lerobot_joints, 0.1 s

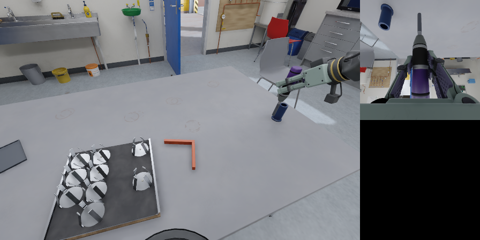R joints 95 107 -81 76 -48 63 145, 730 -414 247, 69 22 -69, -29 96 2, 32. Torso joints 563. Base. Camera 240 -4 540, 74 -3 -67, -4 -100 0
{"j1.pos": 94.7, "j2.pos": 107.3, "j3.pos": -81.5, "j4.pos": 76.5, "j5.pos": -48.3, "j6.pos": 63.3, "j7.pos": 144.5, "grip.pos": 27, "t1.pos": 563.3, "forward.pos": 0.0, "left.pos": 0.0, "turn_left.pos": 0.0}

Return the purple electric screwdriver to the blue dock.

{"j1.pos": 92.0, "j2.pos": 109.4, "j3.pos": -85.4, "j4.pos": 72.7, "j5.pos": -51.2, "j6.pos": 57.6, "j7.pos": 152.0, "grip.pos": 17, "t1.pos": 563.4, "forward.pos": 0.0, "left.pos": 0.0, "turn_left.pos": 0.0}
